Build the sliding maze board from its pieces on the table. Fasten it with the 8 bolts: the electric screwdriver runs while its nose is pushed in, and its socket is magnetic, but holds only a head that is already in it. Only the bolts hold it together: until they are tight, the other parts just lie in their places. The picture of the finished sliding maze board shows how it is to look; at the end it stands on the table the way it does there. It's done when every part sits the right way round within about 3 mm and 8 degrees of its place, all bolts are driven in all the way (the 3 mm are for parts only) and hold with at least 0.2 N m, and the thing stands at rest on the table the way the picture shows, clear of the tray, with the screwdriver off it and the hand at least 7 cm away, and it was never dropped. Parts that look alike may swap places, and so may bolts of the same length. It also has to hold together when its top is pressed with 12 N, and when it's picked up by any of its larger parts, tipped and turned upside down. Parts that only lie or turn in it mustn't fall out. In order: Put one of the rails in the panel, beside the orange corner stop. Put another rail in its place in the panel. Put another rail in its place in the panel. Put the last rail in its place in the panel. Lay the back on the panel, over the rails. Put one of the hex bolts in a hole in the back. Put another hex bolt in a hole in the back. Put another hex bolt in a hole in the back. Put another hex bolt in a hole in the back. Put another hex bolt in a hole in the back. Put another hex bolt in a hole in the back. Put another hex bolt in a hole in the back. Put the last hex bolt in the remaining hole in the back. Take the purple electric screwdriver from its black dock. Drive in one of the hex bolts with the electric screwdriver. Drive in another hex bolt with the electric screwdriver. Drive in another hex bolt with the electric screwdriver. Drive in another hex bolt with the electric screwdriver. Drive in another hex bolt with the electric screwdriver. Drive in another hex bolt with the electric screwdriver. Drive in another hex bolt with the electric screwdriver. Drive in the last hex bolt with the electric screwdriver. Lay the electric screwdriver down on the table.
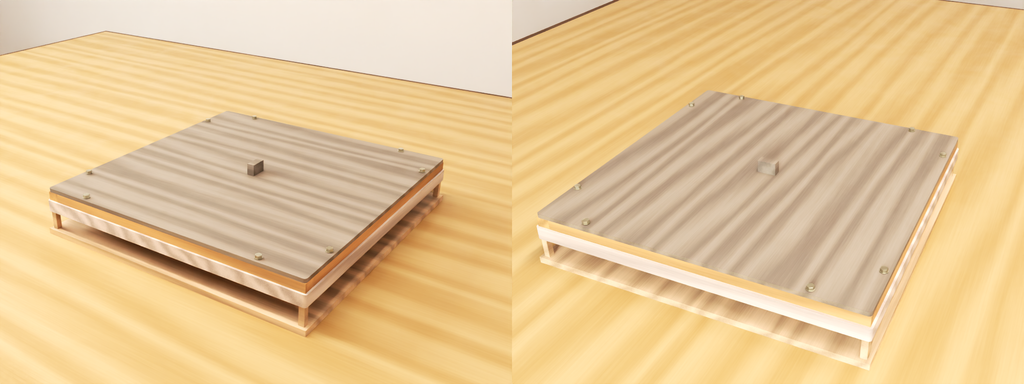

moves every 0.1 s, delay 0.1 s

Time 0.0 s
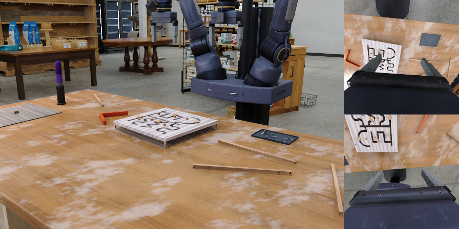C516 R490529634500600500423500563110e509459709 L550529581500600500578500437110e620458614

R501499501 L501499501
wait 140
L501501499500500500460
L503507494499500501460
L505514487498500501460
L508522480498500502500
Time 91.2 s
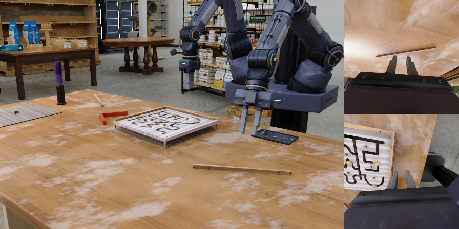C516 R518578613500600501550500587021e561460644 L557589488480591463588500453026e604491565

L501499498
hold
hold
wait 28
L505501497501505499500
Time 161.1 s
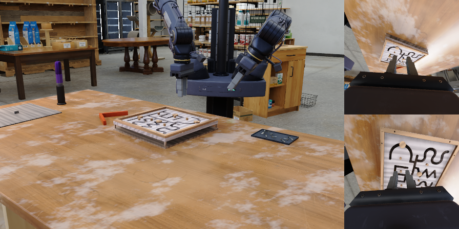C516 R507577581501600500451500413021e488481647 L551564551449584520463500407026e605508614

B461447532
B460446533
B459445533
B459444533
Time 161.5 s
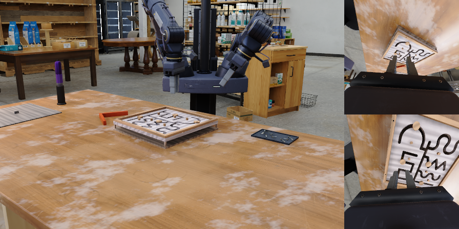C516 R499578596501600500460500408021e473481661 L545564572448584515472500404026e593508640

B459445533
B458444533
B460447531
B463451530
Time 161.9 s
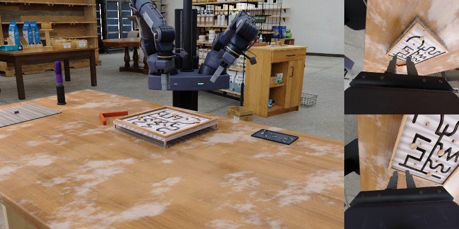C516 R489577611501600499469500405021e457481672 L537563591447584510482500402026e578508663

B465453529
B469458525
B471461523
B476468519
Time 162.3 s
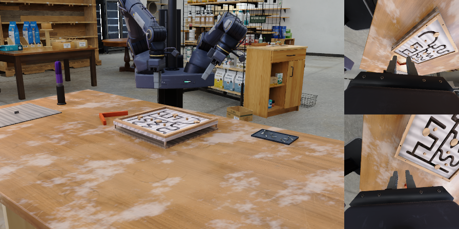C516 R480577622501600500477500403021e443481681 L530564606446584505490500401026e565508681

B480474515
B484480512
B489486509
B495493504
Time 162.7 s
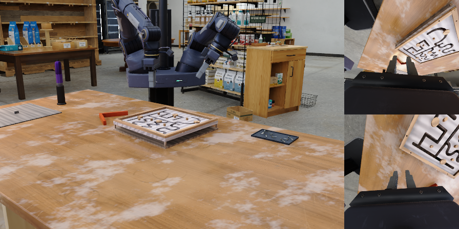C516 R475577627501600500481500402021e436481684 L526564613446584503494500400026e558508690

hold
hold
hold
hold
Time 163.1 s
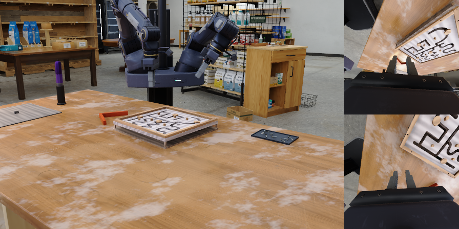C516 R476578627501600500481500402021e436481684 L526564613446584503494500400026e557508690

hold
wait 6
R495499500500501500513
R485499498500504500500
R474500496499507501500
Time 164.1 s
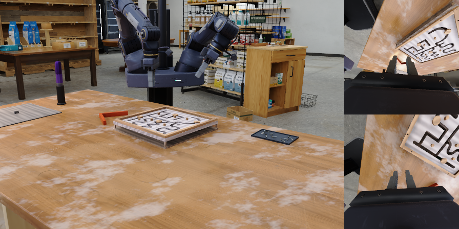C516 R474577627501600500480500402021e434481685 L526564613446584503494500400026e557508690

R465500494498509501500
R457500493498512501500
R451500491498515501500
R448501491498517501500
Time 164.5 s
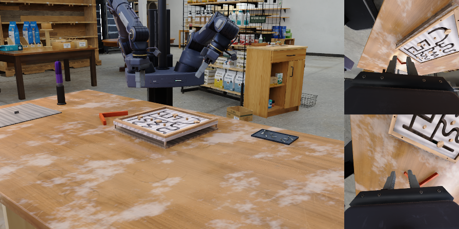C516 R457578624499600497464497407034e427479687 L526564613446584503494500400026e557508690

R448501492498518501500
R451501492498518501500
R455501492497518501500
R455500492497519501500
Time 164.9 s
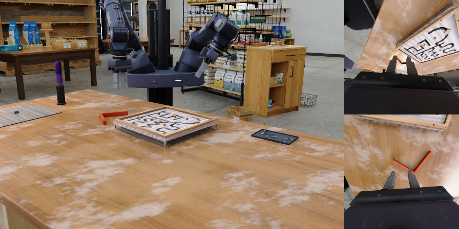C516 R435579620497600495440494420034e420480688 L526564613446584503494500400026e557508690

R456499493497518500500
R458499493497518500500
R458500493497518501500
R459501495497518501500
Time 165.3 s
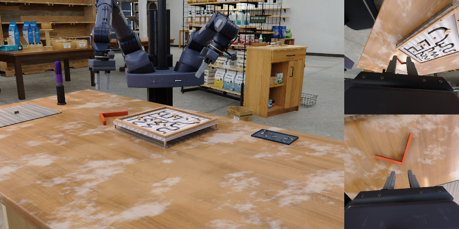C516 R416579616495600492420491440034e415481688 L526564613446584503494500400026e557508690

R461499496497518500500
R459498497497519500500
R459499499496518500500
R458500501496518500500
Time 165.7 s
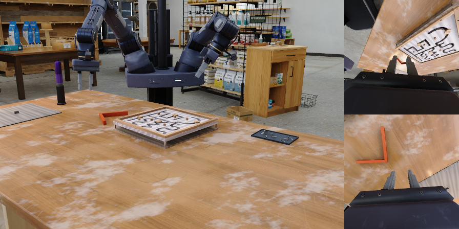C516 R398579613492599490407489465034e410483688 L526564613446584503494500400026e557508690

R458499503496518499500
R460498506496518499500
R460498509496518500500
R460499513496518500500
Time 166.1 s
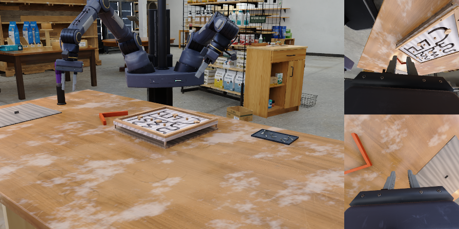C516 R379579615490599486401489493034e405485690 L526564613446584503494500400026e557508690

R459499517496517499500
R460499519496517499500
R460499520496518499500
R458499522496518499500
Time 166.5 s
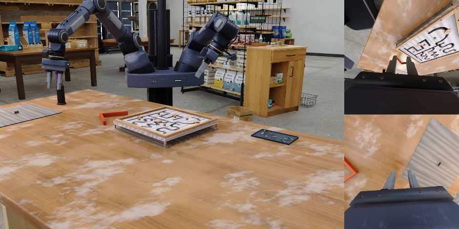C516 R361579622487598484402491520034e399484694 L526564613446584503494500400026e557508690

R457500522496517498500
R455500523495517498500
R454501525495517499500
R458500524496515499500
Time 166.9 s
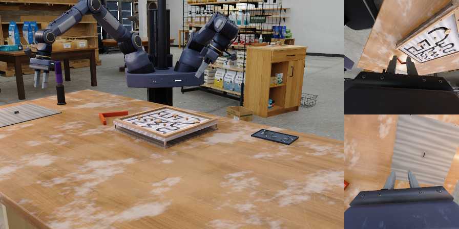C516 R341580631485597481411496546034e392486698 L526564613446584503494500400026e557508690

R465500521497512499500
R472500516498509499500
R477500512498506499500
R485500508499504500500
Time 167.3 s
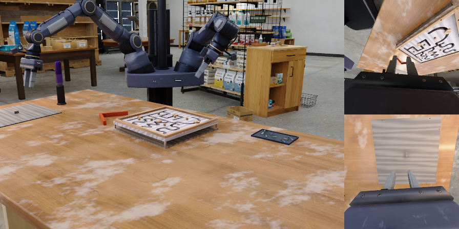C516 R326580639484597480420499560034e386489701 L526564613446584503494500400026e557508690

R494499504
hold
hold
hold
hold
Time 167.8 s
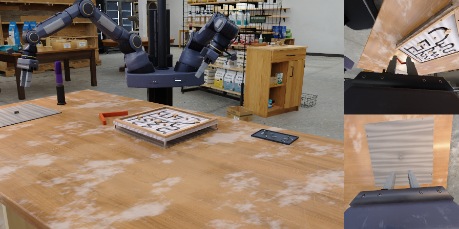C516 R323580640483596480422500562034e385490701 L526564613446584503494500400026e557508690

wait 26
R499502500500500500492
R496509496
R493517491
R490526486
R487531484499500500500
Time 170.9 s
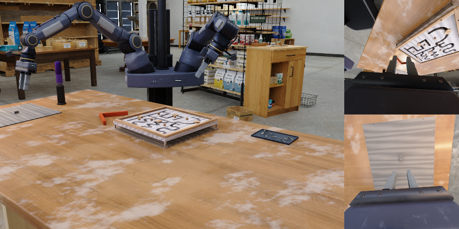C516 R321586637484597480422500562026e382499697 L526564613446584503494500400026e557508690

R487534484
R488534486
R491530490
R494525495
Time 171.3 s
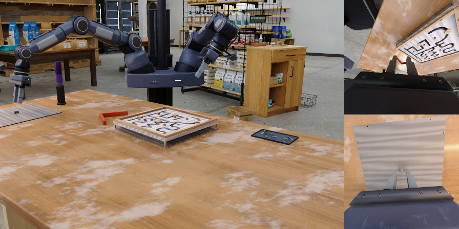C516 R315601630484597480422500562026e378516691 L526564613446584503494500400026e557508690

R498520498
R500513501
R500505501
hold
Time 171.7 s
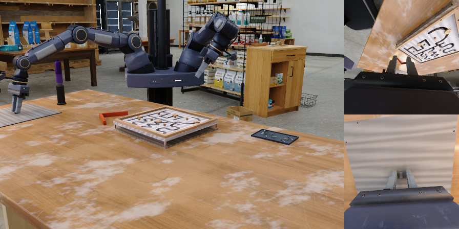C516 R314610629484597479422500562026e377522691 L526564613446584503494500400026e557508690

hold
hold
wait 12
R502498501
R503498500500501500474
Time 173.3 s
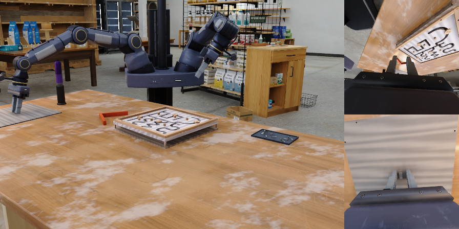C516 R314610629484596479422500562026e377522691 L526564613446584503494500400026e557508690

hold
hold
hold
hold
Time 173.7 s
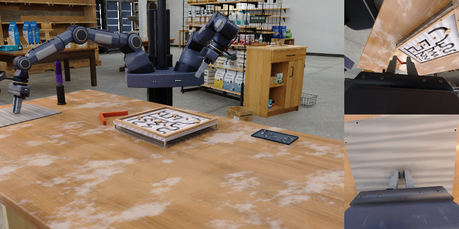C516 R314609629484596480422500563008e377522690 L526564613446584503494500400026e557508690

hold
R501496501
R501488501
R501479501
R501470501500499500500
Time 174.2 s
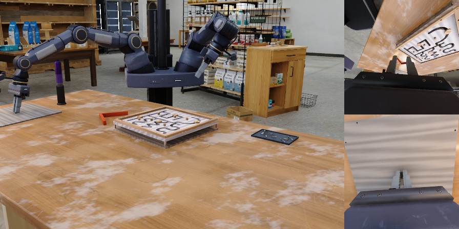C516 R314607629484596479422500563007e378519691 L526564613446584503494500400026e557508690

R501465501500498500500
R501459501500497500500
R502455501500496500500
R501452501499495500500
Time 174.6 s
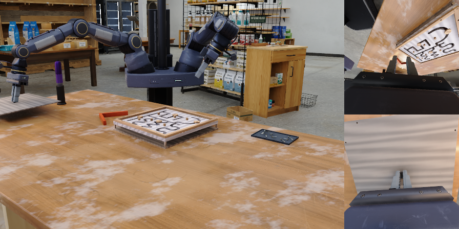C516 R314591629484597479420500560007e379510693 L526564613446584503494500400026e557508690

R501452501499495500500
R501453501500495500500
R501452501500494500500
R501451501500494500500
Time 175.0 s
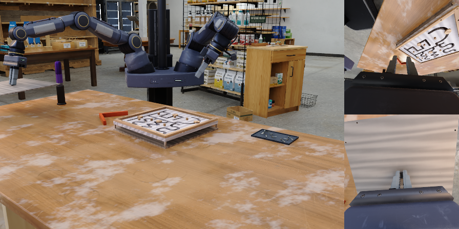C516 R315571629486596478415500553007e380503696 L526564613446584503494500400026e557508690

R501450502500494501500
R506451502500494500500
R513454503500493500500
R523461505500493500500
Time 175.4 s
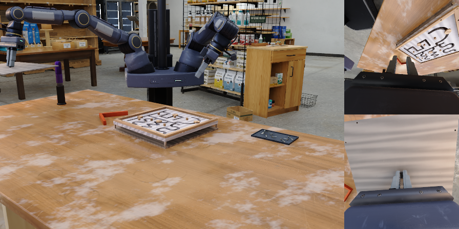C516 R316550629488596477411500545007e381501696 L526564613446584503494500400026e557508690

R533465507499493500500
R542475508499493500500
R546485508500492500500
R549492509501492500500
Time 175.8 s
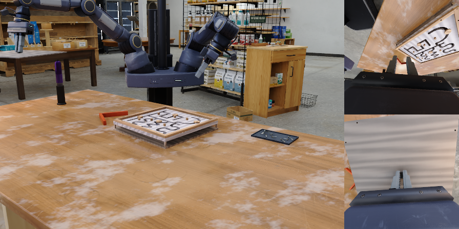C516 R331538631491596475406500534007e391480705 L526564614446584503494500400026e557508690

R549496510500493500500
R548498509500493499500
R548498507500492499500
R548498507500492500500
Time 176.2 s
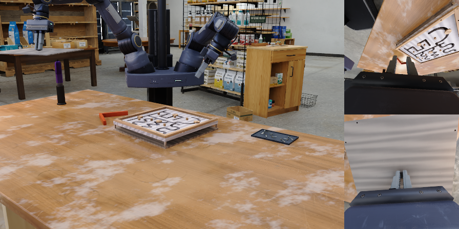C516 R352537635493596474403500523007e400468716 L526564614446584503494500400026e557508690

R548497509500492500500
R550498510500492499500
R549499510500493499500
R548498508500492500500
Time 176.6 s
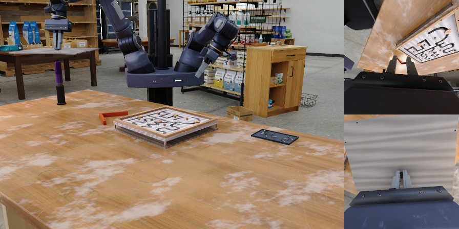C516 R373537638497596473401500512007e406462726 L526564613446584503494500400026e557508690

R546497508501492500500
R547498507501493499500
R549499507500493499500
R548498509500493500500
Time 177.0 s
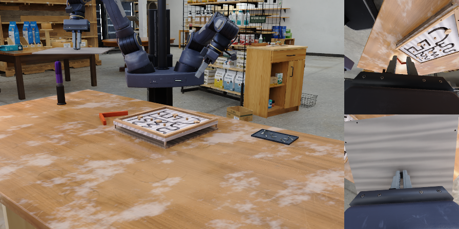C516 R394536641500596474400500500007e408460732 L526564613446584503494500400026e557508690

R548497510500494500500
R549497509500494500500
R547498508500494500500
R545499507500494499500
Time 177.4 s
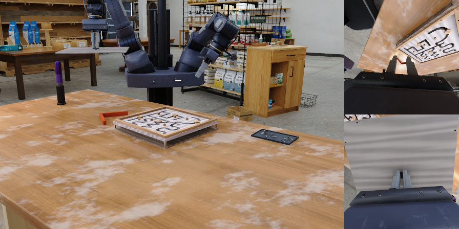C516 R415536644502596474400499491007e409459736 L526564614446584503494500400026e557508690

R540499507500495499500
R537499508500496499500
R532498507500497500500
R529498506500497500500
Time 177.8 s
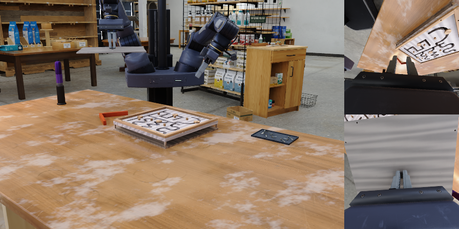C516 R433536647504596474401500484007e410458736 L526564613446584503494500400026e557508690

R524499505500497500500
R518500504
R514499503
R508499502500499499500
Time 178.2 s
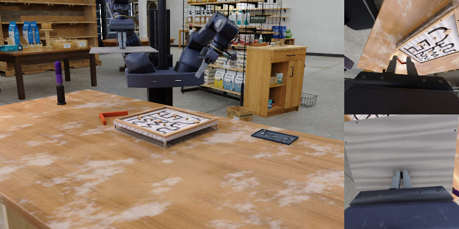C516 R442536649505596474402500481007e410458734 L526564613446584503494500400026e557508690

hold
hold
hold
hold
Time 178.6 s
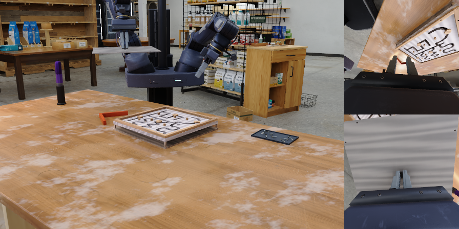C516 R443536649506596474402501480007e410458734 L526564613446584503494500400026e557508690

B501503497
B504509490
B508516480
B512524471
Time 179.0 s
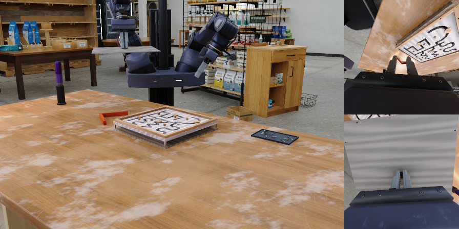C516 R443536649505596474401501483007e413458735 L524564611446584505491500400026e558508687

R502498501 B516532463
B519538455
B523544447
B526548442
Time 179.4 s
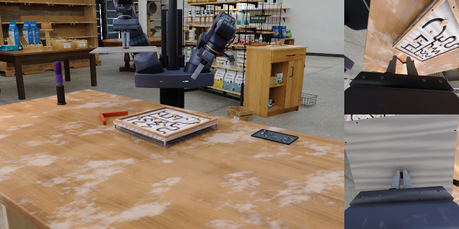C516 R445536650501596474400501496007e426458739 L520564602447584512478500403026e564509672

B529554435
B530557431
B532559428
B532559428
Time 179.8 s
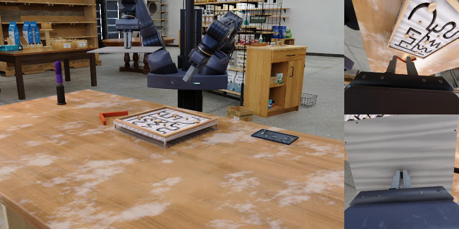C516 R447536652496596474401500517007e447458742 L511564589451584523458500409026e568509648

B533561425
B532560427
B533560427
B531557432
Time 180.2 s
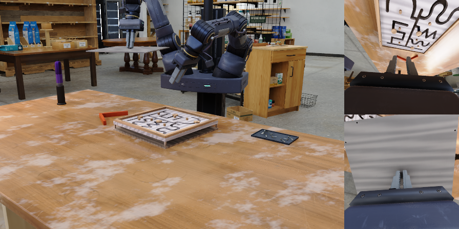C516 R449536652490596476408500539007e470458741 L497564577457584533439500421026e566509622

B529554435
B526550440
B523544447
B520539453
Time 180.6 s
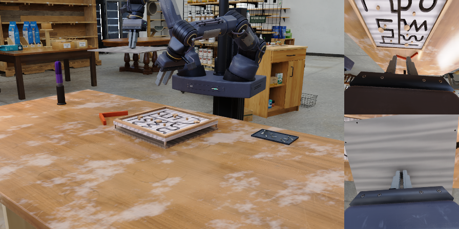C516 R451536653486596478416500555007e488458736 L485564569464584541425500434026e561508602

B516532461
B513525470
B509518479
B504509489
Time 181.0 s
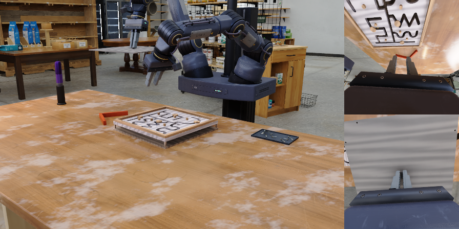C516 R452536652484596479422500563007e497458732 L478564566468584544419500441026e557508591

hold
hold
hold
hold
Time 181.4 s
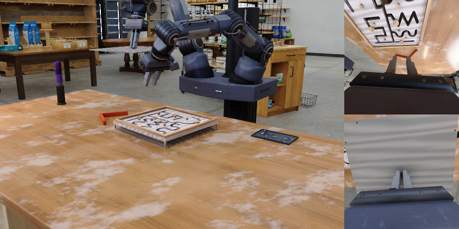C516 R452536653484596479423501563007e497458732 L477564567468584544419500442026e556508591

hold
hold
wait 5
R502500498 L505499501
R506503492 L514500501500499500500
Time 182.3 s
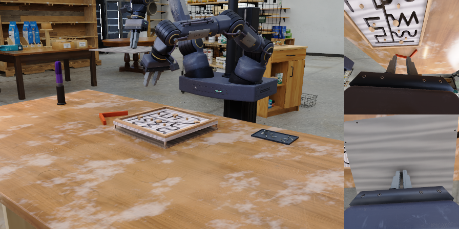C516 R452536653484596479423501563007e497458732 L477564567468584544419500442026e557508591

R510506485 L526501500500498501500
R513509479 L537502499501497501500
R514512474500501500500 L545503500501496501500
R516515469 L550503500501495501500
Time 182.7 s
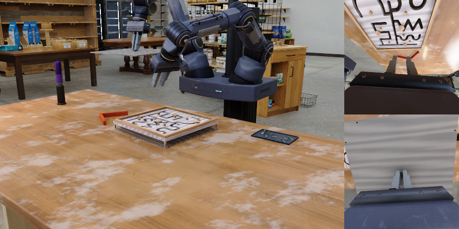C516 R456540645484597480423500563007e493459725 L489565567466583544421500439026e572496588

R518516466499501500500 L553502499502494502500
R519517463499501500500 L555503499502494502500
R519518462500501500500 L555504499502494501500
R518519463500501501500 L554504500503494501500
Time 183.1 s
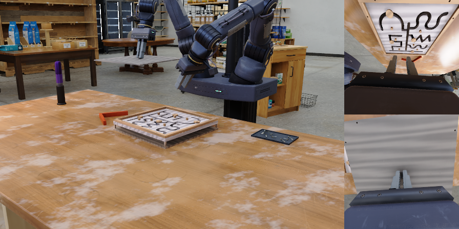C516 R464548629484597480424500565007e488462710 L513567566459581542427499432026e593486589

R519520463499501500500 L553503500502495502500
R520519462499501500500 L550502500502495502500
R520518462 L544502501502496501500
R520518463500501500500 L536501500502497500500
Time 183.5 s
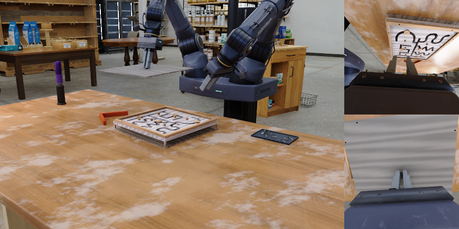C516 R472557612483597480425500566007e488467692 L535568566454579541433499425026e608481593

R519519464500502500500 L530501500501498500500
R519520462499502500500 L524500501
R519519462 L516499501501499500500
R518519463499501500500 L507499501
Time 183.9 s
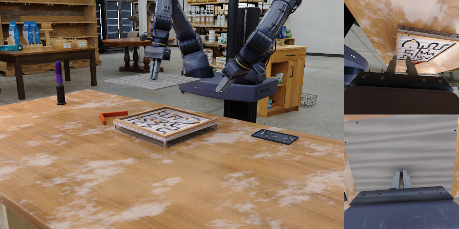C516 R481566595482597481427500568007e491475674 L547569565452578540435500424026e613479595

R517518464 L502500501500500500500
R516517467500501500500
R515516471
R512514476
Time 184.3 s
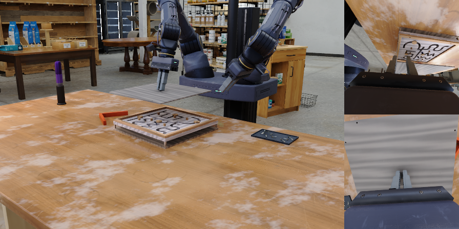C516 R489575579482597482428500570007e496485660 L548569565452578541436500423026e614479595

R509513481
R506514487499501500500
R504511494
R502505498
